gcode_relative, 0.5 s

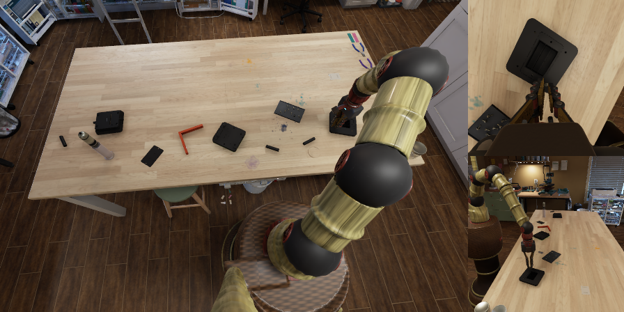R 573 -386 62, 3 -7 -100, -96 -29 -1, 8. Base. Camera 39 181 954, 41 -4 -91, -9 -100 0

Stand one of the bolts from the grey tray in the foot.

G91 G1 X-0.7 Y1.2 Z-3.3 A0.0 B0.0 C0.0 S5.3
